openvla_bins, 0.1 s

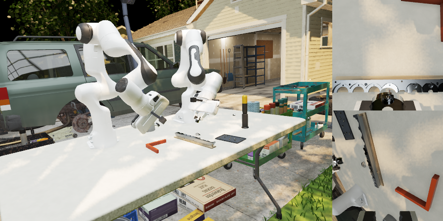R -32 54 1135, 55 57 61, -62 77 -17, 24. L 184 41 1324, -42 89 -20, -61 -12 78, 30. Camera 447, -8 -98 -19

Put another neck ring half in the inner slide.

120 134 113 117 128 145 77 129 134 126 138 128 115 78
